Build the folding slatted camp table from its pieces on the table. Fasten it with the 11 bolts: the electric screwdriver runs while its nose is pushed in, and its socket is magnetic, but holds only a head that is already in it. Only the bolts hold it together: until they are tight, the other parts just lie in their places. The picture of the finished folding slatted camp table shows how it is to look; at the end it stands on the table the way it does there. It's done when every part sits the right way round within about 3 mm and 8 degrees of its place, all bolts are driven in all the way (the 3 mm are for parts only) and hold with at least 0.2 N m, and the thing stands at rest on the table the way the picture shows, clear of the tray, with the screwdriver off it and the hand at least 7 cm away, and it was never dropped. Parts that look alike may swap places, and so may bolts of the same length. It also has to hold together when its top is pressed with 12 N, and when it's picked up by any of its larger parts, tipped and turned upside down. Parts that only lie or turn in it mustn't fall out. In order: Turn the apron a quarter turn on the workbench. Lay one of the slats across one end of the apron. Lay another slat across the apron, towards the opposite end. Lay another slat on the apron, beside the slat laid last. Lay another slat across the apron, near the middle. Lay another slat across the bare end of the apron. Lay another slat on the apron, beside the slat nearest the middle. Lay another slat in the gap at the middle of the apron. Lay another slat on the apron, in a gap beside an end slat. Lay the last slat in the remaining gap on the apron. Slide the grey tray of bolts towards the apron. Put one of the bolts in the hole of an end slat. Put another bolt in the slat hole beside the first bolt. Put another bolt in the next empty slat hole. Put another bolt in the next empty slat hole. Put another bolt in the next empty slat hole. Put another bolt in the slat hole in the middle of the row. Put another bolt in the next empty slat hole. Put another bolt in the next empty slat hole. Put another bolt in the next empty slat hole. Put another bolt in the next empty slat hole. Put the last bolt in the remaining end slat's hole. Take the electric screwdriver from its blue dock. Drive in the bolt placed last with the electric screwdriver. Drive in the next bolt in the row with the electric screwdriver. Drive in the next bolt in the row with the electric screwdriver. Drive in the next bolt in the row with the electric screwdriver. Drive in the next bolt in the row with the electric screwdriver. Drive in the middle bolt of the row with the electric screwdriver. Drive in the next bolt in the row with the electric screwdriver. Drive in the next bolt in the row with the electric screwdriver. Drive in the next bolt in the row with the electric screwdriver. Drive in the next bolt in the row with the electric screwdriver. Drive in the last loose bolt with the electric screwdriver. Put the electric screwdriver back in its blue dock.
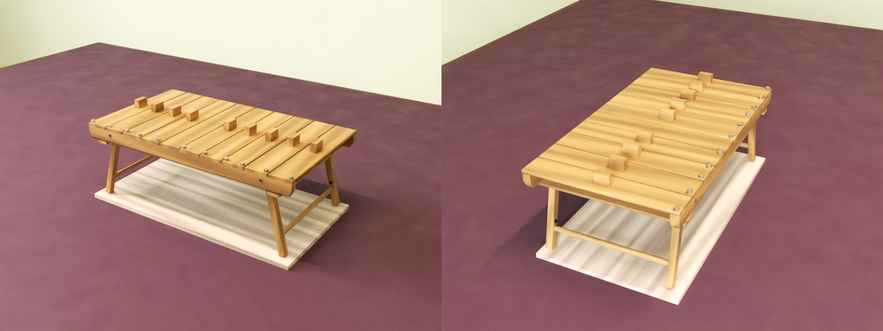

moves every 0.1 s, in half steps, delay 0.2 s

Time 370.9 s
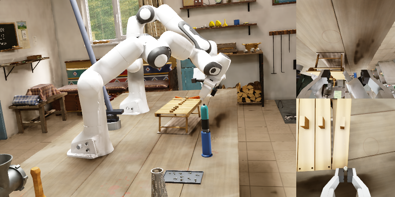C513 R570618735454585527541493591006e502534655 L587608772484591461592500461059e504488804

R498506500
hold
R498508500500502500500
hold
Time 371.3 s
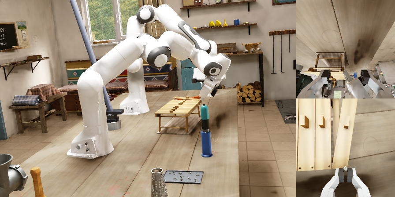C513 R570618735455585527541493591006e502533654 L587608772484591461592500461059e504488804

hold
hold
R496506501
hold
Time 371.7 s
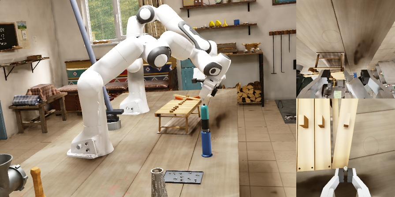C513 R570618735455585528542493590006e502533654 L587608772484591461592500461059e504488804

hold
R493506497
R489506498
R487508499
hold
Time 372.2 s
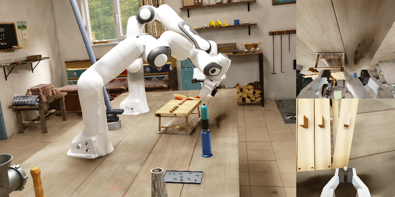C513 R570618735455585528542493590006e501533654 L587608772484591461592500461059e504488804

R490508500498498502500
R490508500
R491508504
hold
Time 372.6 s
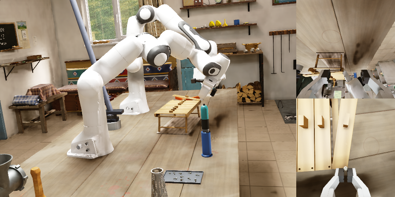C513 R570618734456585528542493590006e501532654 L587608772484591461592500461059e504488804

R495508505
R495508507
R498508509
hold
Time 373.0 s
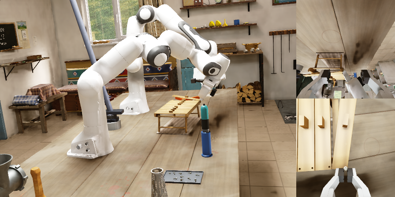C513 R569618735455585527542494591006e501532654 L587608772484591461592500461059e504488804

R499506506
R499506504
R499506504502504500500
hold
R501504504
